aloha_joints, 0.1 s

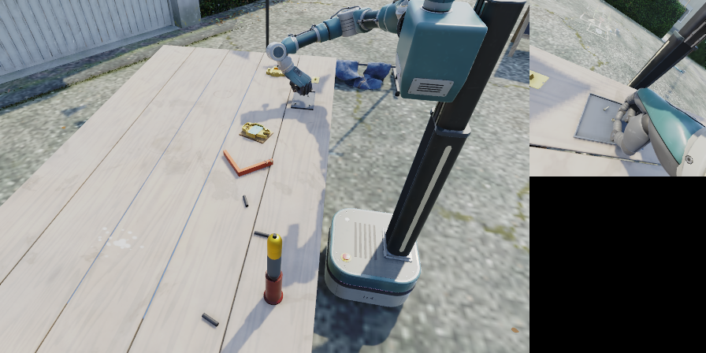R joints 56 54 -75 84 91 -108 -134, 411 -313 785, -3 -14 -99, -98 21 0, 0, tips 17 38 106, 19 51 108, 7 44 71, -10 41 63, -21 40 57. Torso joints 677. Base. Camera 310 1013 1538, 14 -71 -69, -98 -19 -1
[0.986, 0.937, -1.307, 1.466, 1.595, -1.889, -2.342, 0.00, 0.017, 0.038, 0.106, 0.019, 0.051, 0.108, 0.007, 0.044, 0.071, -0.010, 0.041, 0.063, -0.021, 0.040, 0.057, 0.677, 0.000, 0.000, 0.000]

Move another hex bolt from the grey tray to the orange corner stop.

[0.984, 0.923, -1.271, 1.474, 1.650, -1.867, -2.226, 0.00, 0.018, 0.038, 0.105, 0.019, 0.050, 0.107, 0.006, 0.044, 0.070, -0.010, 0.041, 0.063, -0.021, 0.040, 0.057, 0.677, 0.000, 0.000, 0.000]
